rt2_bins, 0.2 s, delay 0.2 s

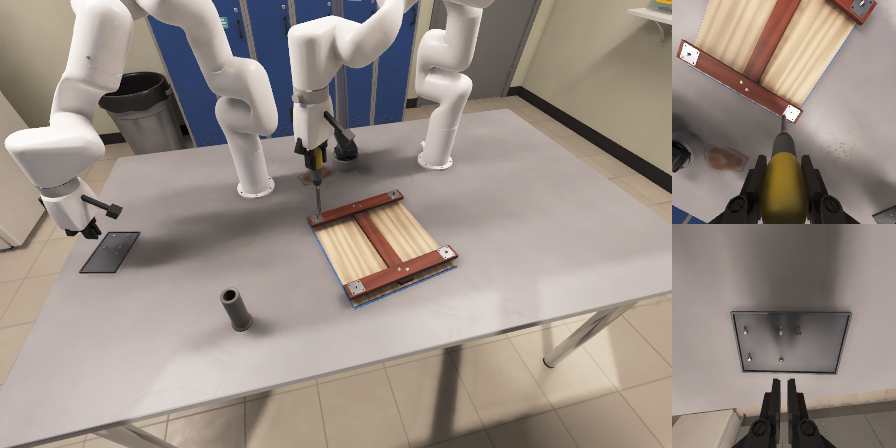R 248 -755 84, -6 -14 -99, 97 -22 -3, 7. L 278 -145 233, 0 -1 -100, 67 -74 0, 34. Camera 940 -231 658, -69 14 -71, 22 98 -2

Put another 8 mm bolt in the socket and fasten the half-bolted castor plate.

0 124 118 121 122 128 126 231 128 128 128 128 128 128 255
